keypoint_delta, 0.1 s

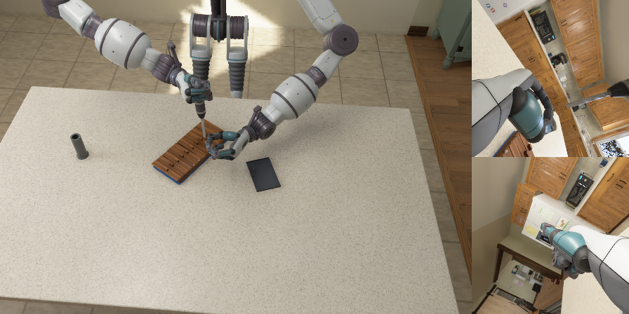R -38 932 1031, 97 -11 -20, -20 -1 -98, 0, tips 85 117 98, 32 44 79, 7 43 72. L -99 1194 1030, -99 -13 -7, -5 -9 99, 0, tips 24 -49 133, 28 -65 135, 9 -54 86. Base. Camera 1376, 1 77 63, 100 -1 0

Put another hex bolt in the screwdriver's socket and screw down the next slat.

R500512502499498494498498494t498501500i500502496m500504497 L500500500t501498499i500502499m500500500 B500500500
